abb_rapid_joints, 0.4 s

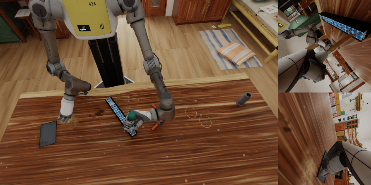R joints 10 17 -41 108 -31 -95 22, 532 -239 55, 1 -64 -77, 100 5 -2, 0, tips 19 45 122, 20 57 123, 7 48 72, -11 45 64. L joints 30 18 7 79 100 -85 -160, 710 142 189, 70 -71 -3, 71 70 3, 0, tips 22 -64 116, 21 -40 73, 6 -39 73, -10 -37 66. Torso joints 765. Base. Camera 954 203 869, -56 4 -83, 11 99 -2
T_ROB_R: MoveAbsJ [10.5,16.7,-40.7,107.5,-31.1,-94.9,22.0], vmax, fine, tool0;
T_ROB_R: g_MoveTo 0.0;
T_ROB_R: Set_thumb [18.7,44.8,122.3];
T_ROB_R: Set_index [19.6,56.6,123.2];
T_ROB_R: Set_middle [7.0,48.0,71.9];
T_ROB_R: Set_ring [-11.0,44.6,63.9];
T_ROB_L: MoveAbsJ [29.5,17.7,7.2,79.4,100.3,-85.0,-159.9], vmax, fine, tool0;
T_ROB_L: g_MoveTo 0.0;
T_ROB_L: Set_thumb [22.4,-63.6,115.7];
T_ROB_L: Set_index [21.4,-40.5,73.0];
T_ROB_L: Set_middle [5.6,-39.4,72.7];
T_ROB_L: Set_ring [-10.1,-36.6,66.1];
Set_torso [764.7];
Set_base [0.0,0.0,0.0];

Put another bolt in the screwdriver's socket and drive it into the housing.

T_ROB_R: MoveAbsJ [9.5,19.2,-45.3,109.5,-33.5,-91.7,19.0], vmax, fine, tool0;
T_ROB_R: Set_thumb [16.7,48.7,120.2];
T_ROB_R: Set_index [20.0,53.7,121.7];
T_ROB_R: Set_middle [6.9,48.0,71.9];
T_ROB_R: Set_ring [-11.0,44.7,63.8];
T_ROB_L: MoveAbsJ [29.6,17.8,7.0,79.6,100.1,-85.0,-159.5], vmax, fine, tool0;
T_ROB_L: Set_thumb [23.5,-71.1,110.9];
T_ROB_L: Set_index [22.4,-46.5,61.1];
T_ROB_L: Set_middle [5.3,-49.5,63.8];
T_ROB_L: Set_ring [-11.1,-44.7,58.2];
Set_base [0.1,-0.1,0.0];
